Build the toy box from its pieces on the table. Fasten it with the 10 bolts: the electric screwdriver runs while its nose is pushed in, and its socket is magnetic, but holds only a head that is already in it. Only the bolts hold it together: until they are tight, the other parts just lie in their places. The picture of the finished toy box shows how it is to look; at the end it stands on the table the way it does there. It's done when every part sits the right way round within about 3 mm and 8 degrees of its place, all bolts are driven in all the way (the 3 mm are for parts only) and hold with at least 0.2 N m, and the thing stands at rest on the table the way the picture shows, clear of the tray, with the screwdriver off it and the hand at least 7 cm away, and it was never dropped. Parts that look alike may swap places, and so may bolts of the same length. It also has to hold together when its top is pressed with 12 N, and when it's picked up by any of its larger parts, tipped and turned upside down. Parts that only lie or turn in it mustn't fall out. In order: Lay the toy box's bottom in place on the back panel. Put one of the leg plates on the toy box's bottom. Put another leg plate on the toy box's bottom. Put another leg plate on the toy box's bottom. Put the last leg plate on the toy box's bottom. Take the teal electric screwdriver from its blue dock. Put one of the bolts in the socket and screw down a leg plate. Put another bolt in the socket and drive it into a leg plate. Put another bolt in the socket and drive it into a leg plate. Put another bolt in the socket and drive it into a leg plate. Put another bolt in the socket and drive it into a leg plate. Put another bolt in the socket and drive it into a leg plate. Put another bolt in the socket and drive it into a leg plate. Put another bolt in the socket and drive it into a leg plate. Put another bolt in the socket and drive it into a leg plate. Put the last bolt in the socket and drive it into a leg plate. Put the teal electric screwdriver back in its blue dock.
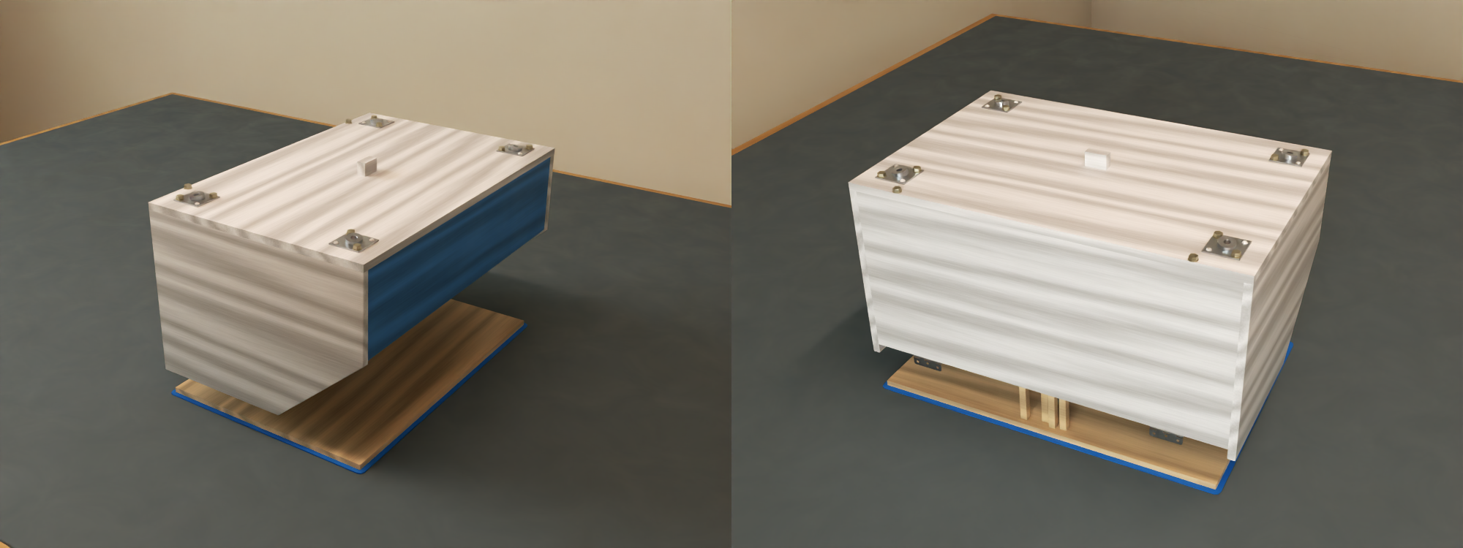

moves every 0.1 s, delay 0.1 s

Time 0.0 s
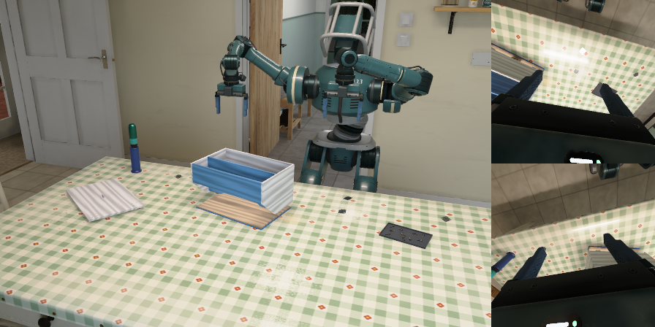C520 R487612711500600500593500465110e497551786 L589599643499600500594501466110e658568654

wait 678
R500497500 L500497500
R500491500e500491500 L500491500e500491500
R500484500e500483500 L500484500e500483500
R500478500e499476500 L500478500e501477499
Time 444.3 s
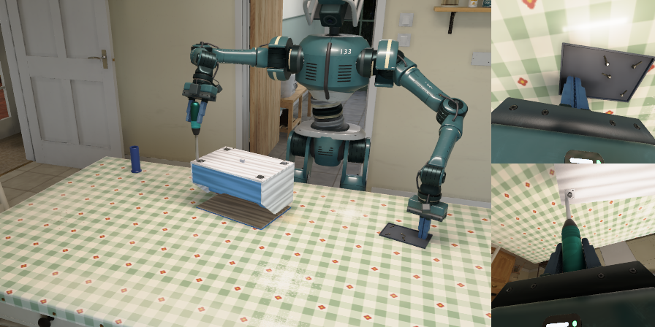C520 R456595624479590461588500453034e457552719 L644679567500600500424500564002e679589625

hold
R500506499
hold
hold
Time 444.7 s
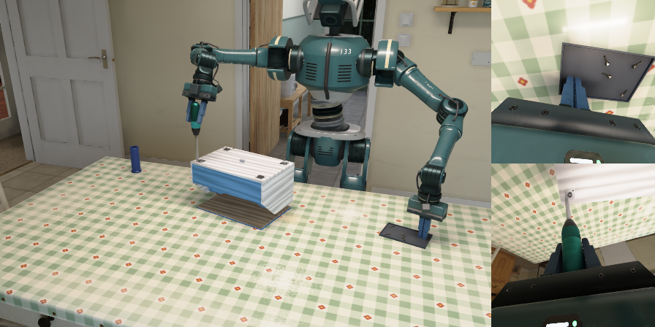C520 R456595624479590461588500453034e457552719 L644679567500600500424500564002e679589625

hold
hold
hold
hold
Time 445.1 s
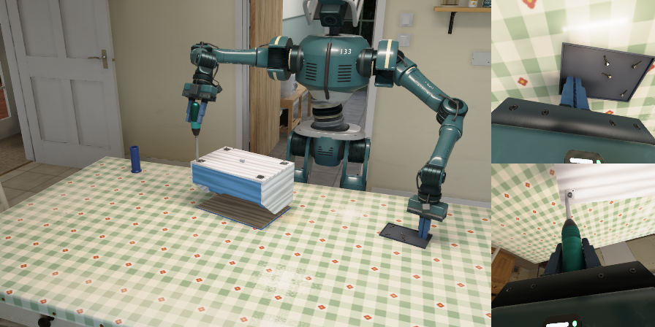C520 R456595624479590461588500453034e457552719 L644679567500600500424500564002e679589625

hold
hold
hold
R500505500
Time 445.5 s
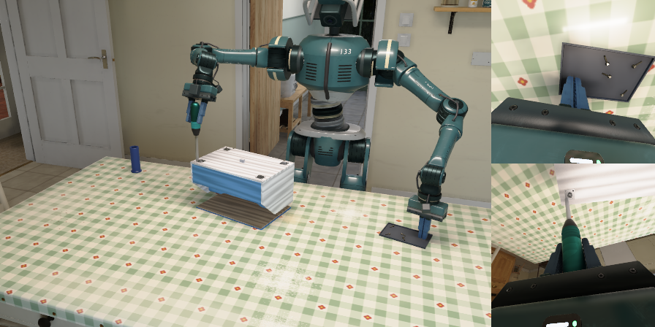C520 R456596624479590461588500453034e457552719 L644679567500600500424500564002e679589625

hold
hold
R500505500
hold
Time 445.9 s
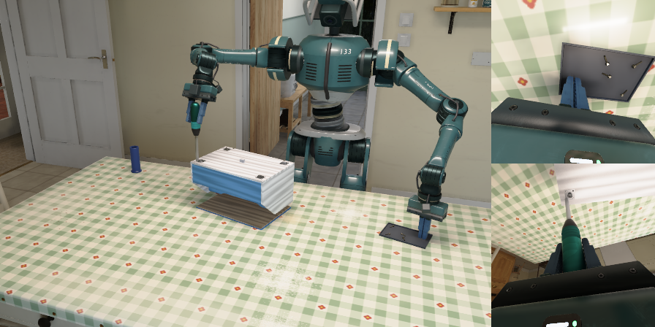C520 R456596624479590461588500453034e457552719 L644679567500600500424500564002e679589625

R500506499
hold
hold
R500505500
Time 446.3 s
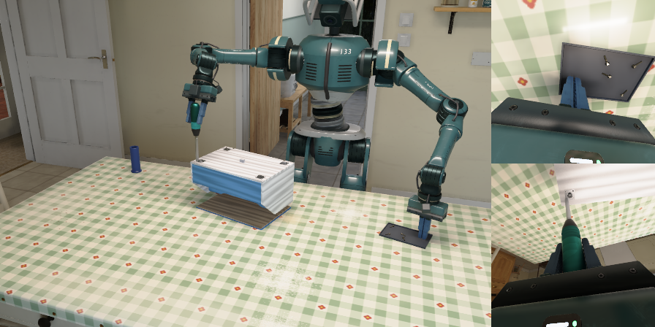C520 R456596624479590461588500453034e457552719 L644679567500600500424500564002e679589625

hold
hold
hold
R500506499
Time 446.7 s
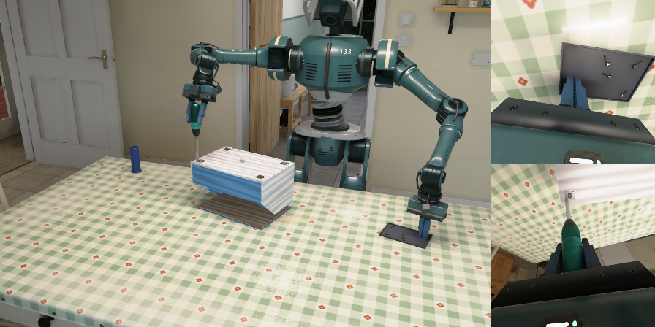C520 R456596624479590461588500453034e457552719 L644679567500600500424500564002e679589625

R501506499
hold
hold
hold
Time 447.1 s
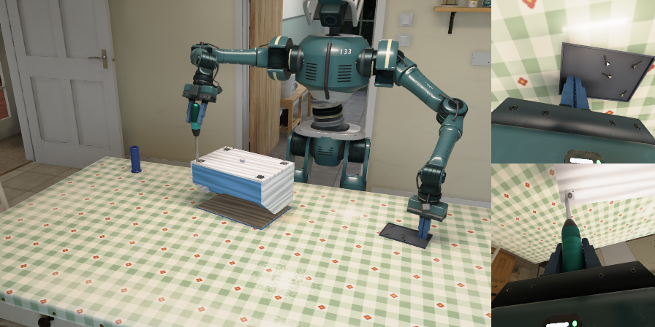C520 R456596624479590461588500453034e457552719 L644679567500600500424500564002e679589625

hold
hold
R500503500
R500501500
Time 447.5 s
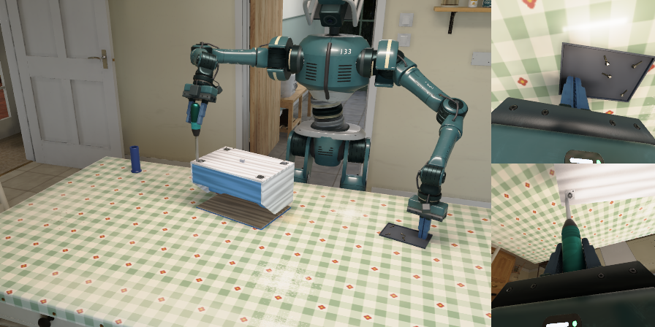C520 R456596624479590461588500453034e457552719 L644679567500600500424500564002e679589625

R500500500
R501498500
R501495500
R501492500
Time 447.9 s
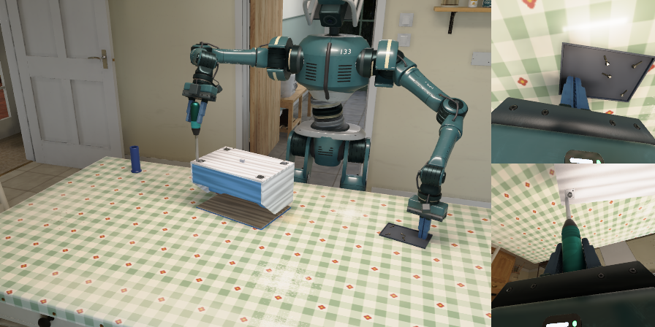C520 R456595624479590461588500453034e457552719 L644679567501600500424500564002e679589625

R500488500
R500489500
R500492499
R500494499
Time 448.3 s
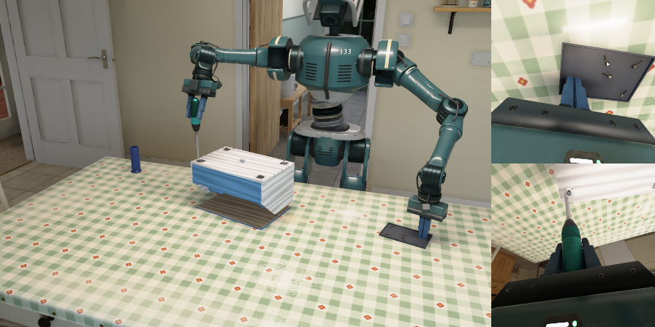C520 R456591624480590461588499453034e457551719 L644679567500600500424500564002e679589625

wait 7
R500499500
hold
hold
hold
hold
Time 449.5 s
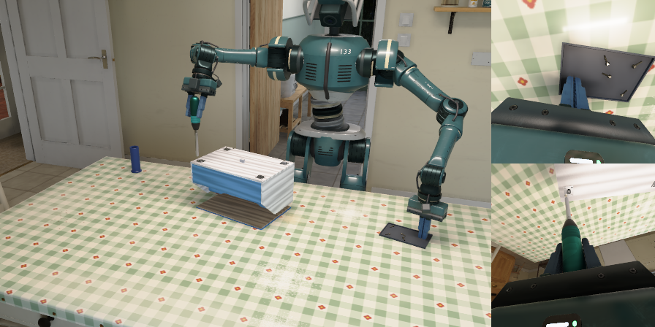C520 R456590623480590461588499453034e457551719 L644679567500600500424500564002e679589625

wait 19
R501497500 L500500500
R501494500 L500497500
R507490499 L500492500
R515488498 L500486500
R528490497 L497482502502498501500
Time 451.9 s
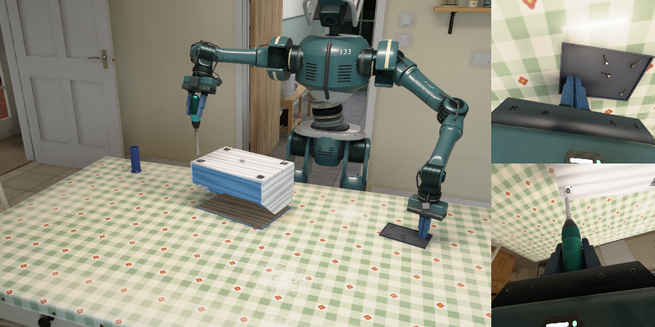C520 R458588623480590461588499453034e457550718 L644676567500600500424500564002e681587625

R540493495 L493479506504495503500
R548495493 L486479510507491505500
R551495493501501500500e505490474 L480480513509488507500
R552496492 L472482517513484509500
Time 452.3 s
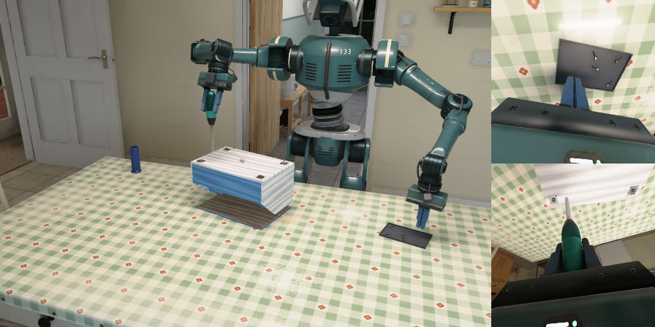C520 R475585621479590461588499453034e459547709 L640668570495600507418492556002e683585625

R552496492500500500500 L467483520516481510500
R552496492 L464483522518479510500
R550497493 L464483523520479510500
R550497493500500500500e516488465 L464483524522480509500
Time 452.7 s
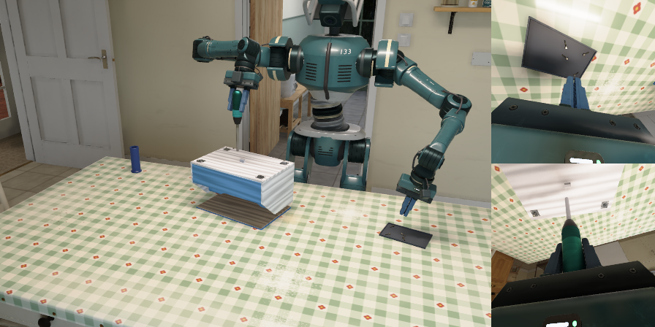C520 R498584617479590461588500452034e463544695 L626660579476594526409469527002e680586624

R551497492 L463483523523480508500
R551497493 L463483522524481506500
R552498494 L464482523525482505500
R551497494 L464481523525484504500
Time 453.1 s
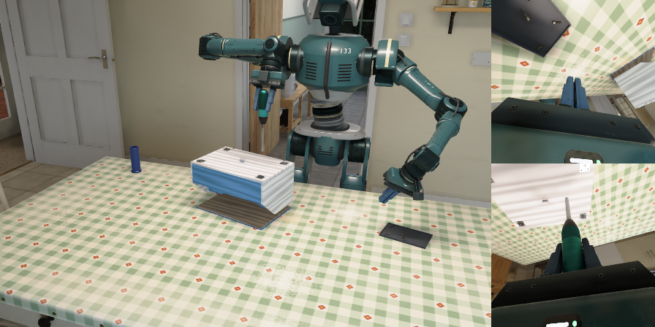C520 R519583614479590461588500452034e473539679 L610653588456577546411457486002e676589623

R550497494500500500500 L465482523526485503500
R549497494 L464483522528486503500
R549497493 L464483522528487502500
R550496493 L466482521527489501500
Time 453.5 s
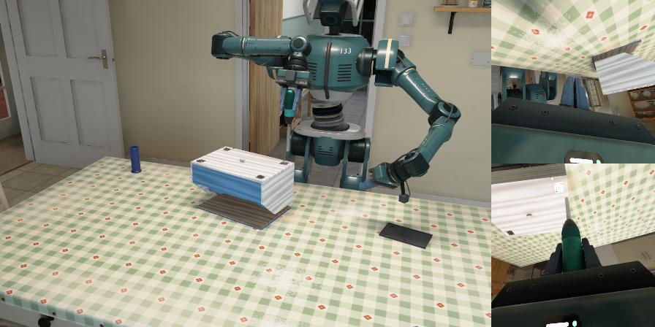C520 R541582612479590461588500452034e487536664 L594645598441553561419466451002e670594623

R550496494e542491476 L469482520526491500500
R547497495 L472481517524493500500
R542499495500501500500 L476480515520495500500
R535502495 L481481512516497500500
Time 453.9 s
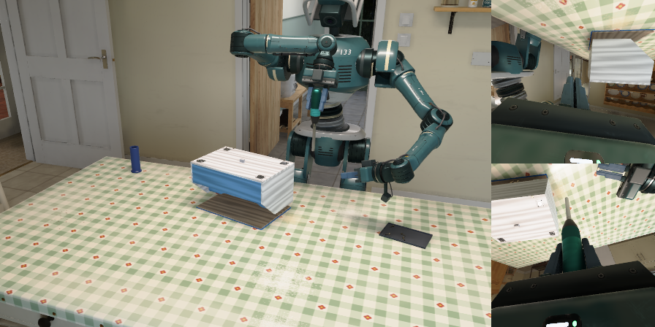C520 R562581609479590462587500452034e505533655 L582637606433529568427488433002e666599624

R528506496 L485483509513498500500
R520506497 L489487506510498500500
R512504498 L493491504506499500500
R506502499 L496495502
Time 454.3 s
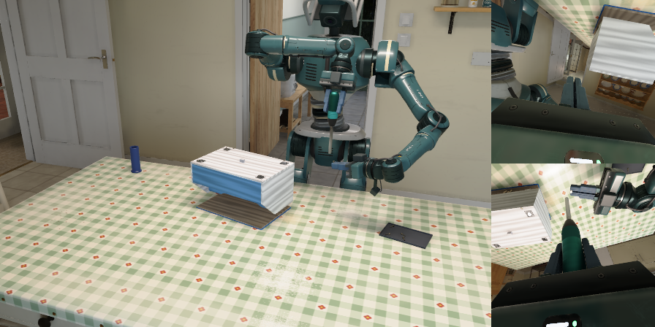C520 R573583607478590462587500451034e514534652 L576631610431517570429501430002e664600624

hold
hold
L500501500500499500500
hold
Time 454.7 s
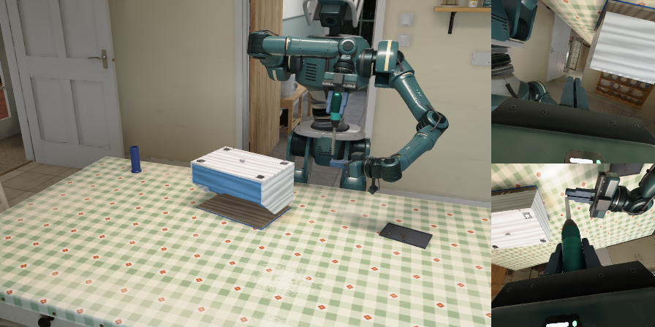C520 R574584607479590462587500451034e514534652 L575630610430516570429501429002e664600624

L501500500
hold
hold
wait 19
L500499500500501501500
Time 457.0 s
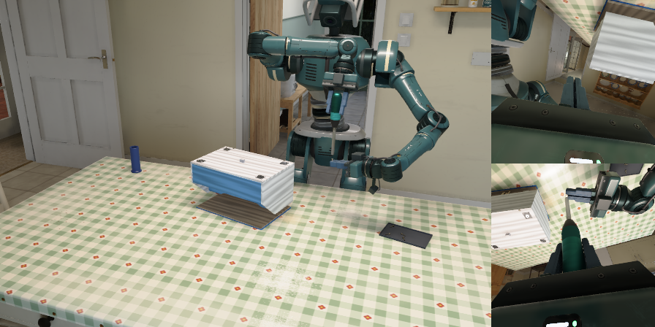C520 R574584607479590462587500451034e514534652 L575630610430516570430501429002e664600624

L499496501501503503500
L499493501503504504500
L499492501503505505500
L499492501503505505500
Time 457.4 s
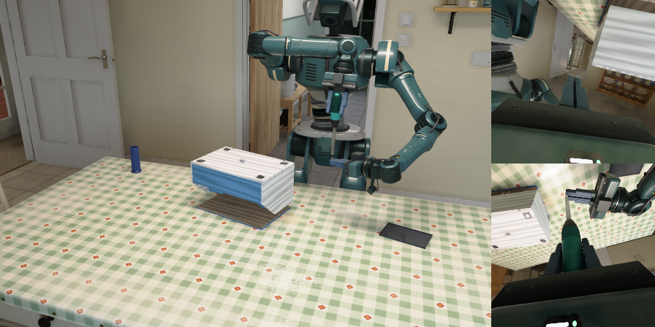C520 R574584607479590462587500451034e514534652 L575628611433510574426499433002e661601623

L500494501
L500496501
L500497500
hold
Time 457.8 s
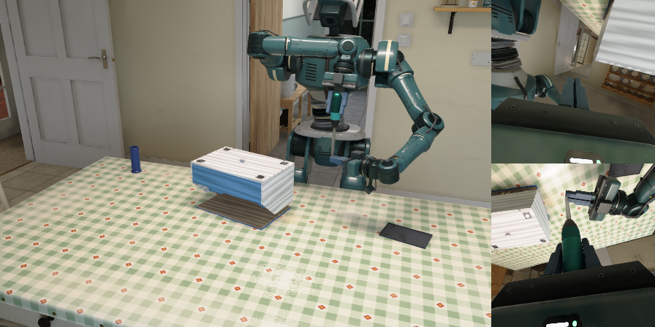C520 R574584607479590462587500451034e514534652 L575626611435507576424499435002e660601623

R500499500 L500500500
L500499500
hold
hold
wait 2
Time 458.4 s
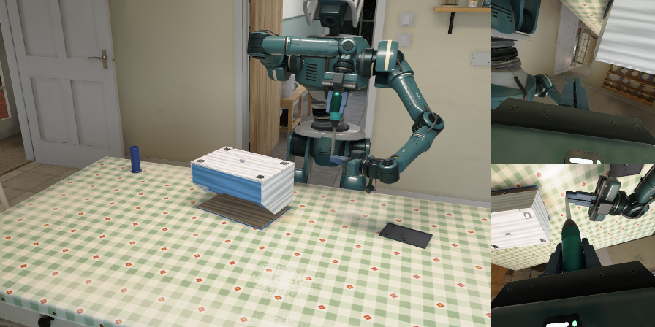C520 R574584607479590462587500451034e514534652 L575626611435507576424499435002e660600623

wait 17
L500499500
L499499500500499500500
R500499500499500500500 L499499500500493500500
L500500501500488500500
L501500501500496500500
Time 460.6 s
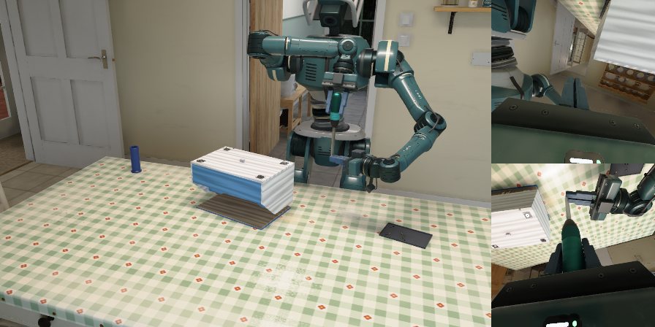C520 R573584607478590462587500451034e514534652 L574626611428507569431499428002e665601625

L500500501500510500500
L499500500500518500500
L500500500500517500500
L500499501499505500500
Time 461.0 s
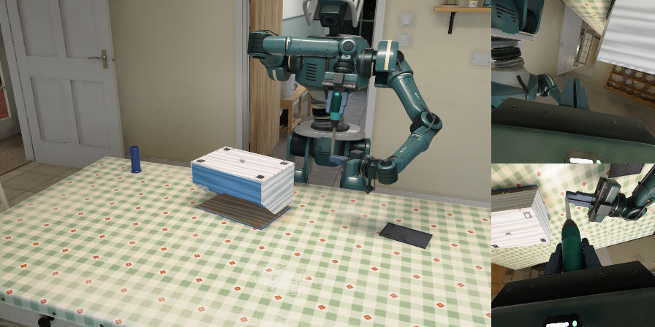C520 R573584607478590462587500451034e514534652 L574625611442507581419499442002e654599621

L500500501499492500500
L501500500500490500500
L501499500
hold
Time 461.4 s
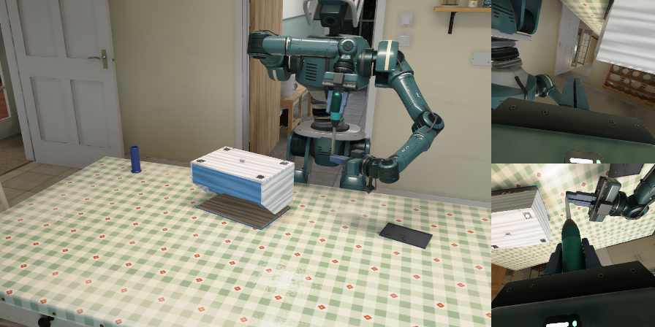C520 R574584607479590462587500451034e514534652 L575625611435507576424499435002e660600623

hold
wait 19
L500500500500500500490
hold
L500500500500498500500
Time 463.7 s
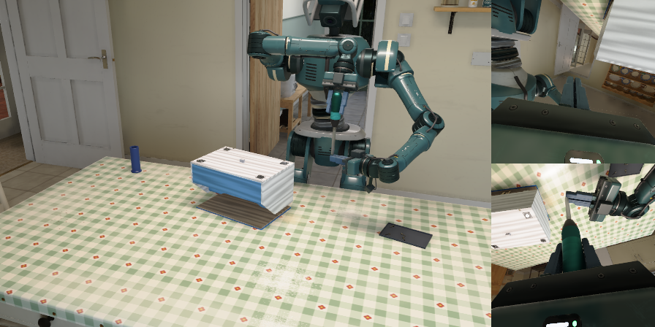C520 R574584607479590462587500451034e514534652 L575625611435508576424499435002e660600623

L500500500500492501500
L500500501500486501500
L500500501500483500500
L500499500500483500500
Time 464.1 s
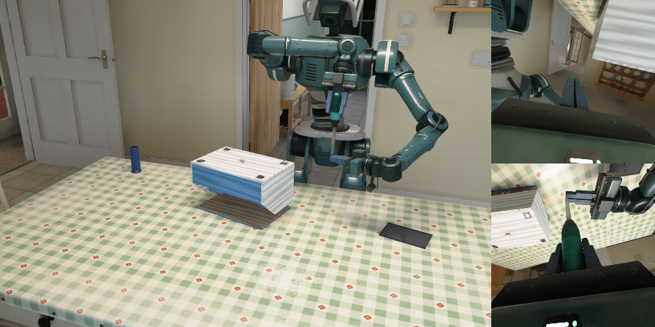C520 R573584607479590462587500451034e514534652 L574625611425507566434498425002e669601627

L500500499500483500500
L500500499500483500500
L500500500500483500500
L500500500500482500500
